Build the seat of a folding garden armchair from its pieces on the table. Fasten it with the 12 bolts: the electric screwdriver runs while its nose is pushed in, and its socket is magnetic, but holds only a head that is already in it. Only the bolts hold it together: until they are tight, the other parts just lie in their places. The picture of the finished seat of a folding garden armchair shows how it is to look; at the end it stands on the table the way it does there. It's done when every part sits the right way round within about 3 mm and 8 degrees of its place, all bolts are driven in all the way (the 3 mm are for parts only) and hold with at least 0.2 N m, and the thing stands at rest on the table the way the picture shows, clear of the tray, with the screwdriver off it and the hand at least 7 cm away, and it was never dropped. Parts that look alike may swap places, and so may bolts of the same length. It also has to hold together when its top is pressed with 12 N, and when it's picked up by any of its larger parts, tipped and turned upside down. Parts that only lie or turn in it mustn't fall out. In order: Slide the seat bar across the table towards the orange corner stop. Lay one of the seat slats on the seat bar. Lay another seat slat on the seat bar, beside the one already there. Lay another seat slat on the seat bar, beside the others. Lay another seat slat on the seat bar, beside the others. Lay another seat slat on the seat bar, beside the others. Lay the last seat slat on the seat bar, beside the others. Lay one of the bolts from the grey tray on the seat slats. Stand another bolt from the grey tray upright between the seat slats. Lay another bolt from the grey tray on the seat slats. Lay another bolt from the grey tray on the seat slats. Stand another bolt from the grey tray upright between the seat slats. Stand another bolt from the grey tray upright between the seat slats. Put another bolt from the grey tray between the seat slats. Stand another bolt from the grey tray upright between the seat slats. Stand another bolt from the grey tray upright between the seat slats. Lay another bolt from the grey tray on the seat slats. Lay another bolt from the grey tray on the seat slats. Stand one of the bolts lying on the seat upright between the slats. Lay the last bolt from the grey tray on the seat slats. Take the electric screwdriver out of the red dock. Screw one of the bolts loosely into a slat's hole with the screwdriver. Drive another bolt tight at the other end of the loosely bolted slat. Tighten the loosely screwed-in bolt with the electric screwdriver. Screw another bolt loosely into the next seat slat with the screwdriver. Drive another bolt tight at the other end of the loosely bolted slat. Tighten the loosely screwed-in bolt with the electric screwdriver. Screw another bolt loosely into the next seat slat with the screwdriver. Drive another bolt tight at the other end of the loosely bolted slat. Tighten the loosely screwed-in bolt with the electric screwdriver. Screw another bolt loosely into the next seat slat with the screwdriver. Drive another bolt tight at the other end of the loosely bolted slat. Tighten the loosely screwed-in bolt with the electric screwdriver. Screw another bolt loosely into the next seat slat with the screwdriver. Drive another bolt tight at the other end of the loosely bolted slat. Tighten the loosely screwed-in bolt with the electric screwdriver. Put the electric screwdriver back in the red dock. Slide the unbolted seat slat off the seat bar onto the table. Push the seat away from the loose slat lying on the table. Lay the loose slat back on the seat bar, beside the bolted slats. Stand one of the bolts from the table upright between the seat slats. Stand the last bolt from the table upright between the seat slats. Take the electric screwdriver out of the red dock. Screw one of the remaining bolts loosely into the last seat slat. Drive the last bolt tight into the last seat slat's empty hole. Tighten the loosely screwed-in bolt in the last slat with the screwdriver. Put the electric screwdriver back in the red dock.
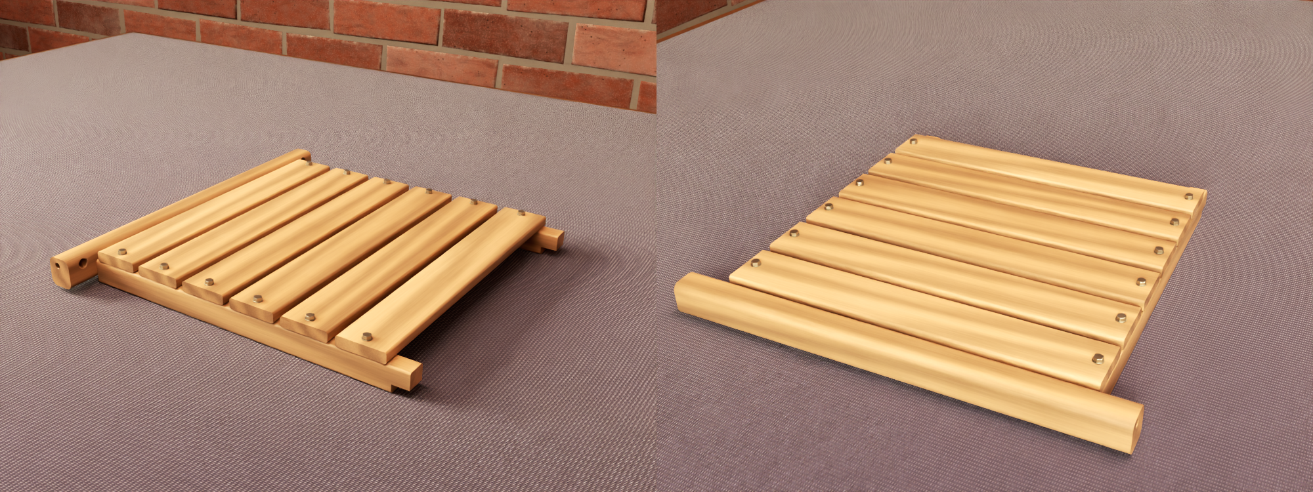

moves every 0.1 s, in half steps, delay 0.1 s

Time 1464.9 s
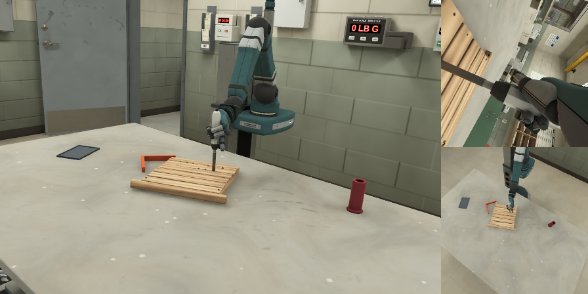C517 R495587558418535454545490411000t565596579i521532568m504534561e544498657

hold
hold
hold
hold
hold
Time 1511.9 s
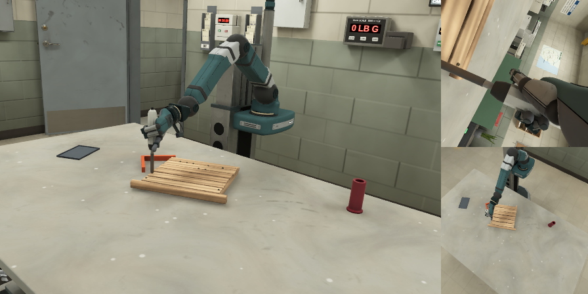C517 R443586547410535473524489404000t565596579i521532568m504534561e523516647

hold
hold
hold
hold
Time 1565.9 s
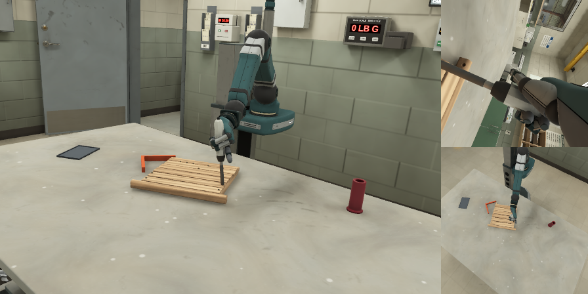C517 R497589527427548452545481413000t565596579i521532568m504534560e543511642

R462522506506516466500
R464524506506516466500
R466524506506518466500
R468526508508518468500
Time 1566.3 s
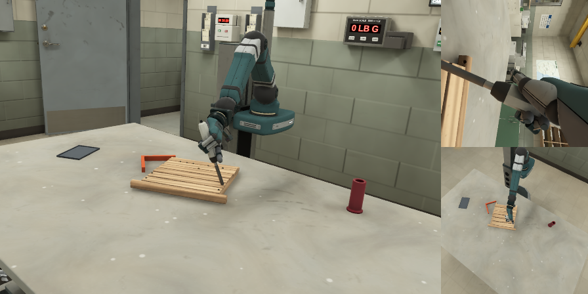C517 R491594529434565461531476408000t565596579i521532568m504533560e540512642

R472526506510518468500
R480510504508512478500
R490488504504506490500
R500466504498496508500
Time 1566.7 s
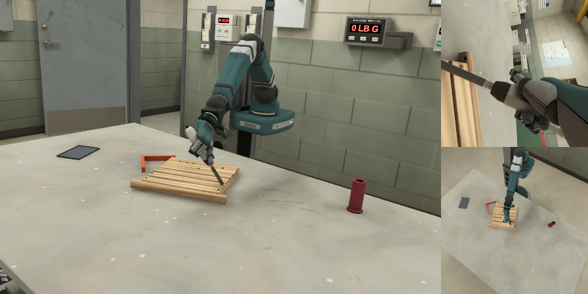C517 R486598530444578472517477404000t565596579i521532568m504533560e537514641

R504456504494490522500
R496460506494488530500
R480464510494490532500
R452472518496496528500
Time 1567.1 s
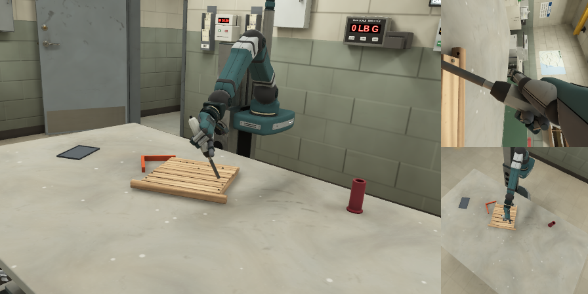C517 R485590531435567465526477406000t565596579i521532568m504533560e538511644

R428478526498502524500
R416480532498506520500
R418482536500506520500
R420482536500506520500
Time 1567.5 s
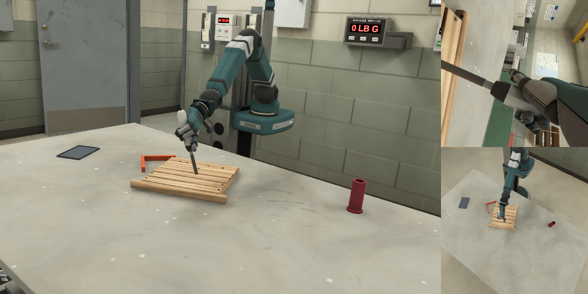C517 R468584537422553466528481406000t565596579i521532568m504533560e533510647

R418482534502508520500
R416480532502508520500
R416480534502508522500
R426490532502508518500
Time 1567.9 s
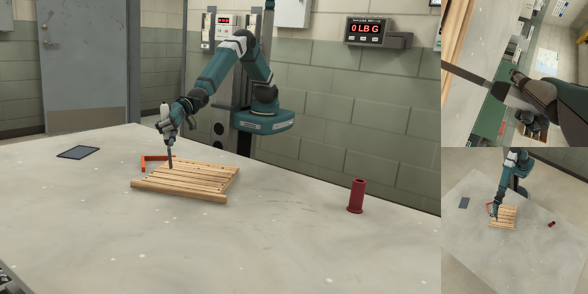C517 R453580543415543470526486405000t565596579i521532568m504533560e529511649

R442500526502506514500
R466506516502504508500
R486508506
R498508500
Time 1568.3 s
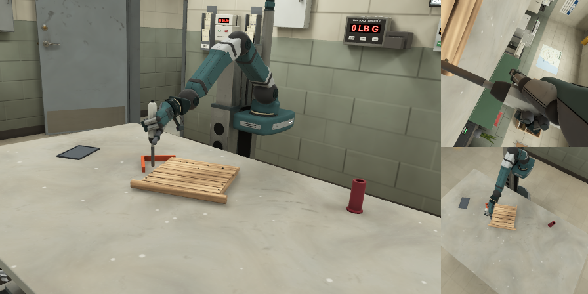C517 R443580547410535474524489404000t565596579i521532568m504533560e525513649

R500506500
R500506500
R502504500
R502504500
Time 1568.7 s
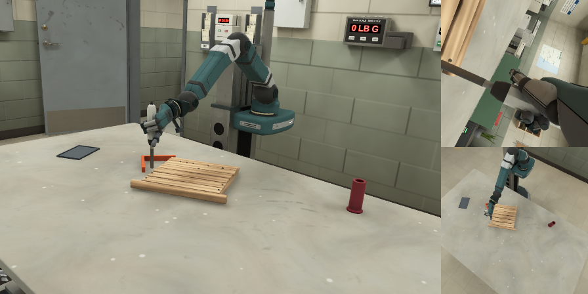C517 R443582547410535474524489404000t565596579i521532568m504533560e524514648

R502500500
hold
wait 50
R500502500
R500504500
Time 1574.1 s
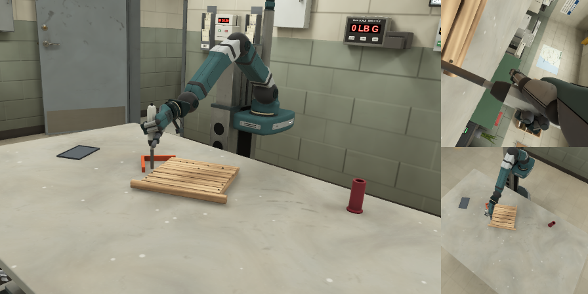C517 R443583547410535474524489404000t565596579i521532568m504533560e524515648

R500504500
R502502498
R500502498
R500504500
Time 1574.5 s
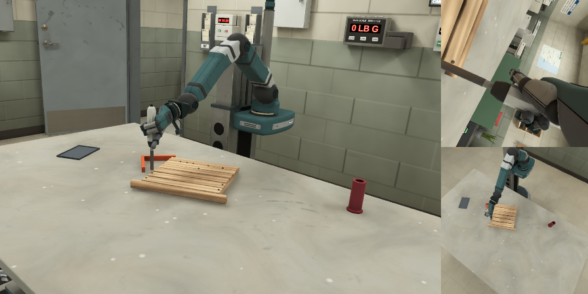C517 R443584547410535474524489404000t565596579i521532568m504533560e524515648

hold
R502502502
hold
R502502500
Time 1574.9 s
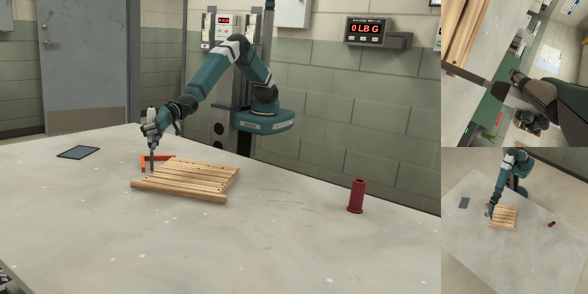C517 R442584547410535474524489404000t565596579i521532568m504533560e524516648

R502502500
R502504500
hold
hold
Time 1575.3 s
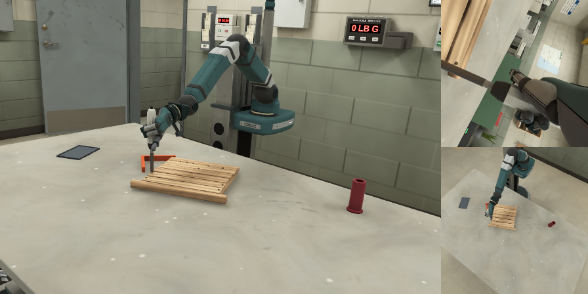C517 R443585547410535474524489404000t565596579i521532568m504533560e523516648

hold
hold
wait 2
R500500500
hold
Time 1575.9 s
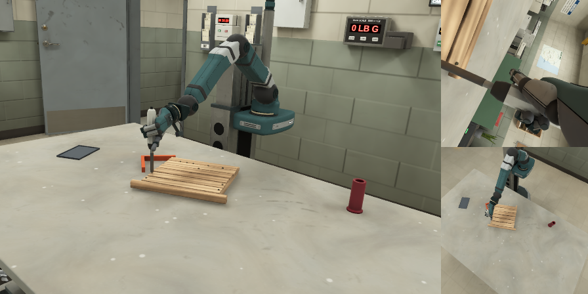C517 R443585547410535474524489404000t565596579i521532568m504533560e523516647

hold
hold
hold
hold
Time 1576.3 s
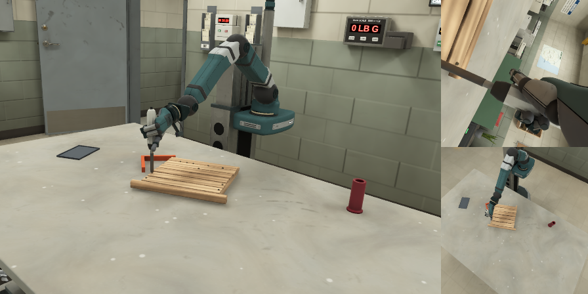C517 R442586547410535474524489404000t565596579i521532568m504533560e523516647

hold
hold
hold
hold
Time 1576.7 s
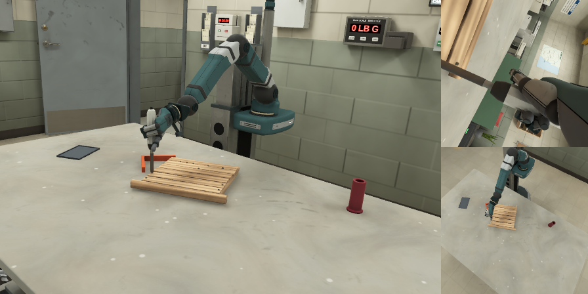C517 R442586547410535474524489404000t565596579i521532568m504533560e523516647

hold
hold
hold
hold
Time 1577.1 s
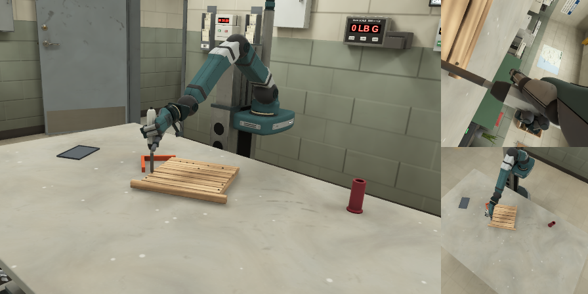C517 R442586547410535474524489404000t565596579i521532568m504533560e523516647

hold
hold
hold
hold
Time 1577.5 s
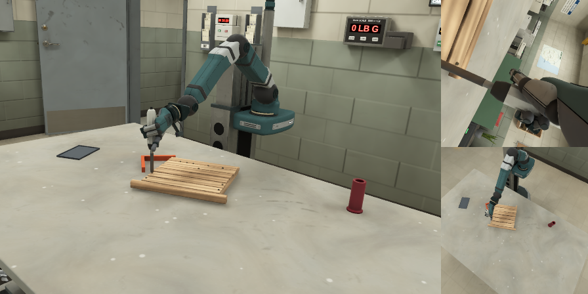C517 R442586547410535474524489404000t565596579i521532568m504533560e523516647

hold
hold
hold
hold
